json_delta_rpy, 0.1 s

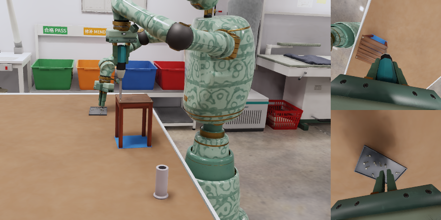R 541 -301 46, 13 11 -98, -65 76 0, 7. L 488 215 367, 0 -1 -100, 97 26 0, 34. Base. Camera 620 1620 588, -21 -94 -28, -98 21 5

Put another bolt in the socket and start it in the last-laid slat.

{"right": {"grip": 0.08}, "left": {"position": {"x": 0.3, "y": 0.5, "z": -1.4}, "grip": 0.00}}
